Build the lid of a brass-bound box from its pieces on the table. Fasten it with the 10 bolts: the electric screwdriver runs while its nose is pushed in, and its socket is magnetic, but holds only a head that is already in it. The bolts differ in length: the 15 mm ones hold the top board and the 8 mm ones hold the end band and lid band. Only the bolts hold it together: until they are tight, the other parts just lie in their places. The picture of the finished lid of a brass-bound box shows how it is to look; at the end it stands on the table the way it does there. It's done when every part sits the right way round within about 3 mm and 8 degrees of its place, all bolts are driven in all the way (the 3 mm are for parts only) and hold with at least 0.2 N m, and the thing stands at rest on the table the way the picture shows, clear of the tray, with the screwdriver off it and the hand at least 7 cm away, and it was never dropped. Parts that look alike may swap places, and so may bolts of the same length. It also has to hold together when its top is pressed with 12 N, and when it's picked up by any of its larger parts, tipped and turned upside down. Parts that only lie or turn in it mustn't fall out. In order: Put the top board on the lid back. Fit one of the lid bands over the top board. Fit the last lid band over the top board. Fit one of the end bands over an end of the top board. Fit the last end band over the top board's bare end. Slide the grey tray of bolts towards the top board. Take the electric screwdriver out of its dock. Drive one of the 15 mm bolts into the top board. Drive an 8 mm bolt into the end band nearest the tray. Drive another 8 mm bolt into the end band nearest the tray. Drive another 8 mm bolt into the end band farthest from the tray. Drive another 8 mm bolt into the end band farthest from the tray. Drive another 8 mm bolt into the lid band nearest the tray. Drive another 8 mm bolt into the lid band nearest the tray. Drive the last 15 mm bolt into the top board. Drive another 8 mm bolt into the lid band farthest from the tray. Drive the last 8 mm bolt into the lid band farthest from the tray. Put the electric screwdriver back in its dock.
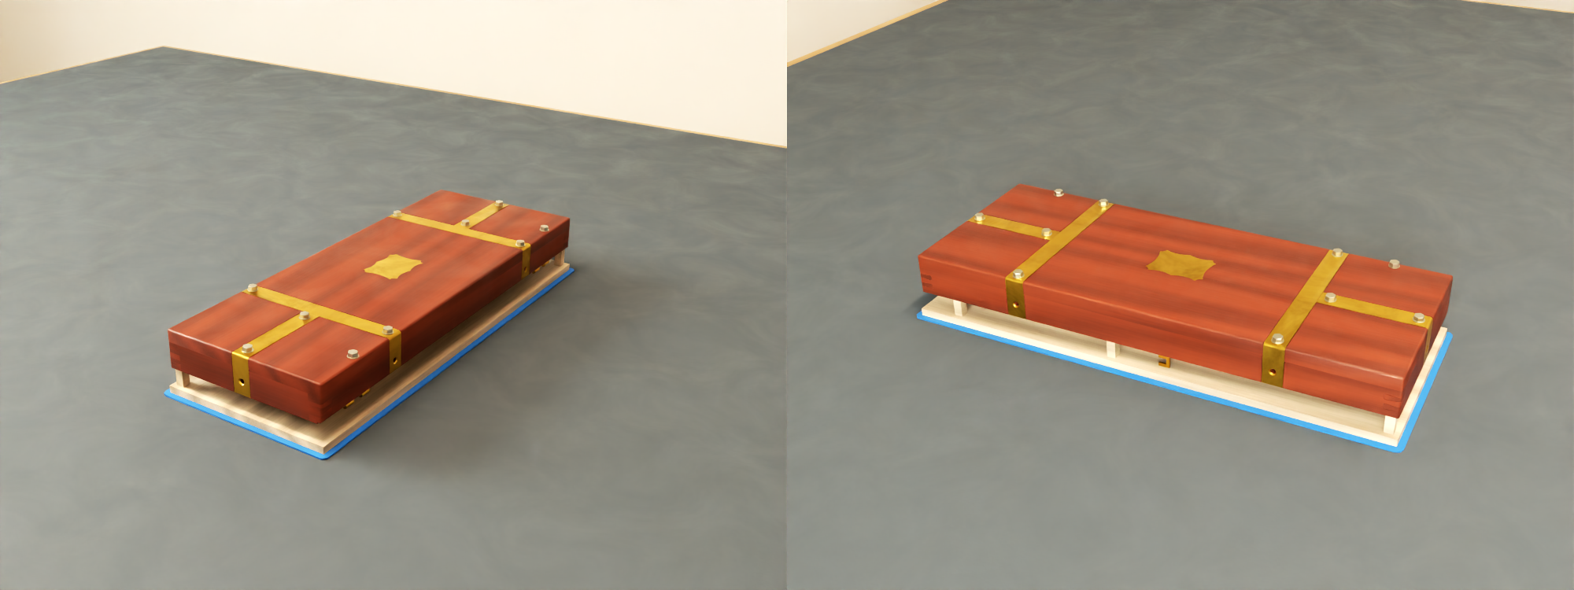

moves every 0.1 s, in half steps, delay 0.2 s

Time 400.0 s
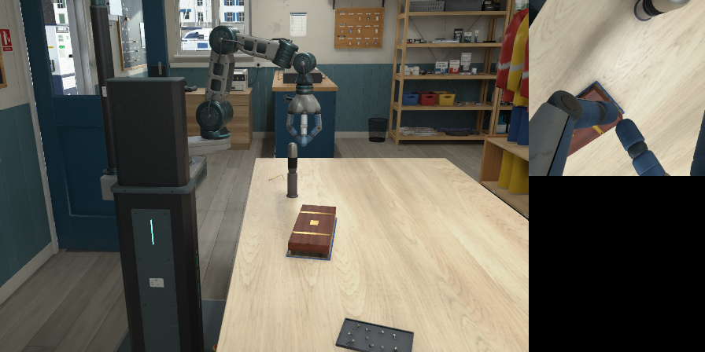C516 R532582652501600500600499492000t500492653i620500642m500507652r380500642e464497668

R478498594500492500500t500493504
R478500597500490500500
R479502598503490500500i501500499
R479502598503492500500
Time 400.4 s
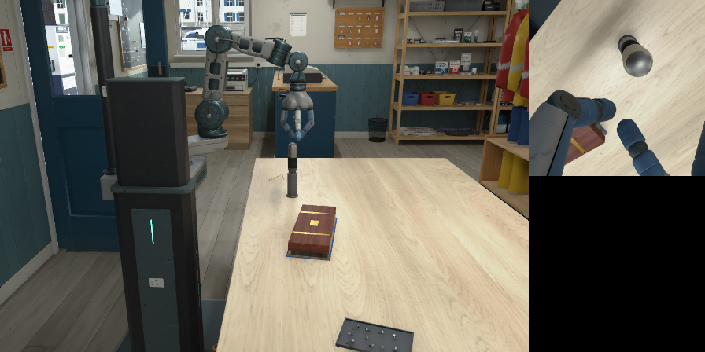C516 R528581672500600500600500498012t500484657i623500639m500515657r376500639e458497675

R478502597500492500500
R480500595500492500500
R480500595500492500500
R477500595501492501500
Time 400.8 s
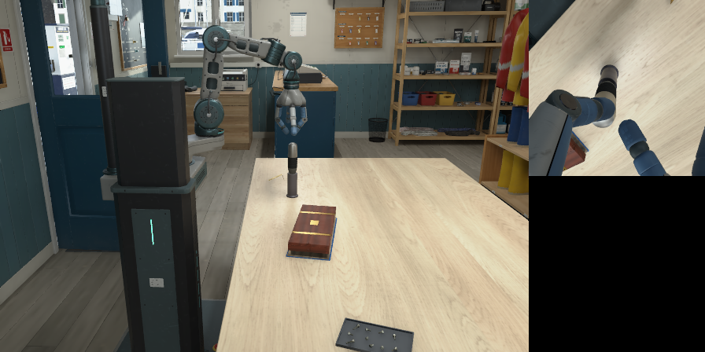C516 R523582693500600500600500505013t500484657i624500638m500516657r376500638e455497682

R477498598503490500500
R479498598501490499500
R481500597500492500500
R483510587500492500500
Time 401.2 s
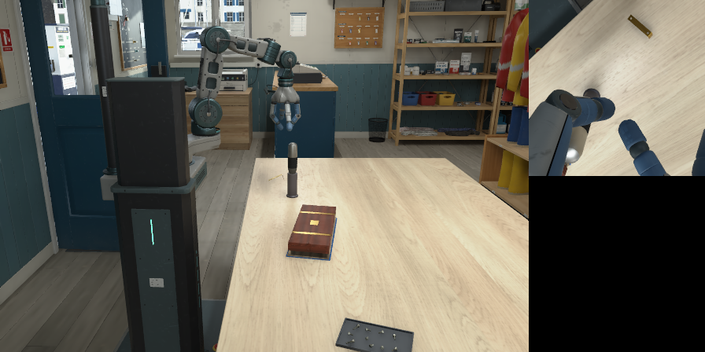C516 R518582714500600501599500511013t500484657i624500638m500516657r376500638e454498689

R486520570
R491538544503496500500
R496556523
R498566507
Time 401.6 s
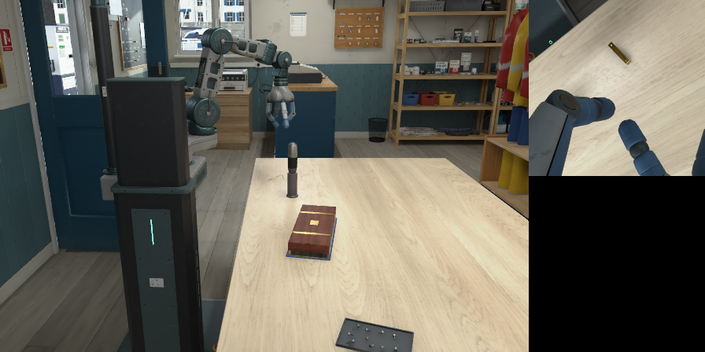C516 R515585731500600500599500516013t500484657i624500638m500516657r376500638e456499696

R499568501
R500570500
R501572499
R501572499
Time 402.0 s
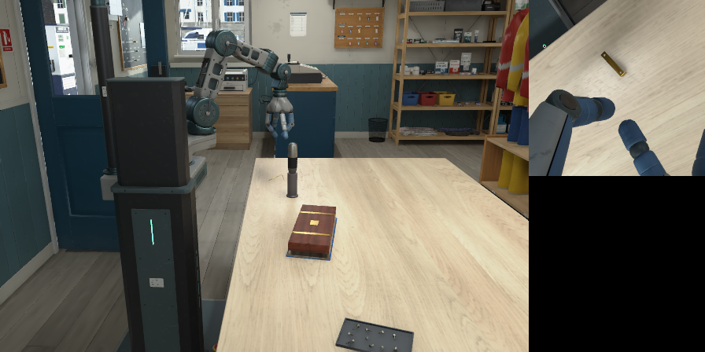C516 R515599733499600501599500516013t500484657i624500638m500516657r376500638e461502699

R499572499
R499570499
R497568500
R497556500
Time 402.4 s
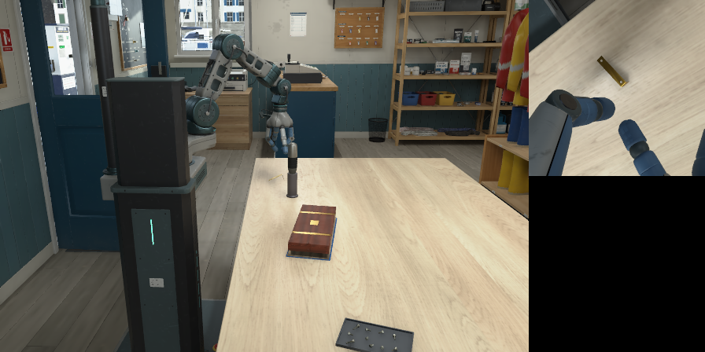C516 R515614732499600501599501516013t500484657i624500638m500516657r376500638e467505703

R499542499
R500524497
hold
hold
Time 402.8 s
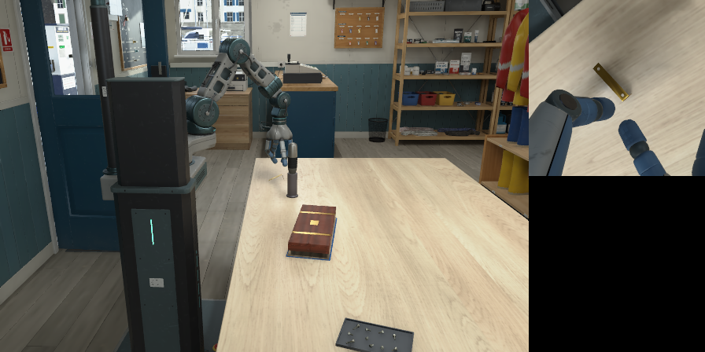C516 R514625732499600501599500516013t500484657i624500638m500516657r376500638e471509706

hold
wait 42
R500502500t500505500m500496500
R504512496
R510526490500498500500t500505500m500495500
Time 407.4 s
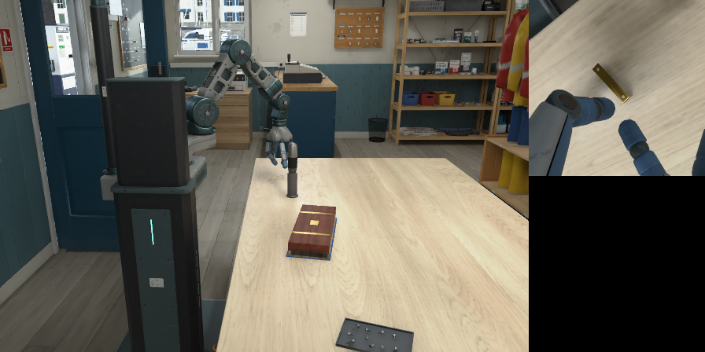C516 R514626732500600501599500516013t500484658i624500638m500516657r376500638e471509705

R516540485t500505500m500495500
R520544484500498500500t500505500m500495500
R517542486t500504500m500495500
R512536492499498499500t500503498i499500501m500496498
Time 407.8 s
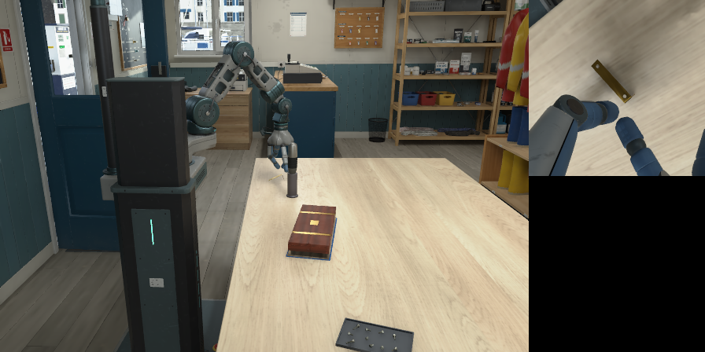C516 R517632730499600501599500517000t500491658i624500638m500510657r376500638e477513706

R507528502t500505498i495500504m500494497r503500502
R503520509i494500505m500494497r504500504
R499510514i493500505r506500505
R497502517t500504498i495500504r507500505
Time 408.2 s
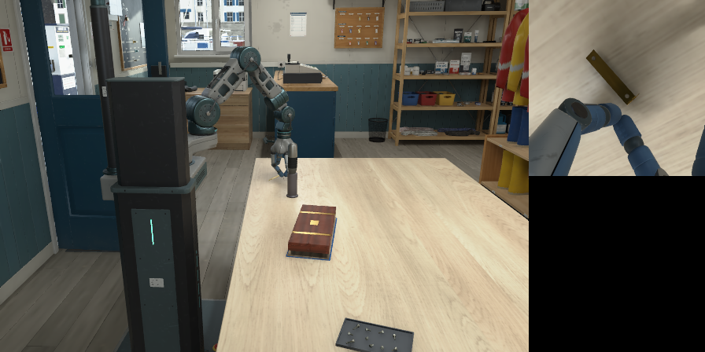C516 R519639729500600500598500518000t500493658i621500640m500508658r378500640e481517708

R496498520i496500503r505500504
R496498520r504500503
R495492515t500501499i501500500m500497498r500500501
R495484510t500495499i506500496m500503499r495500496
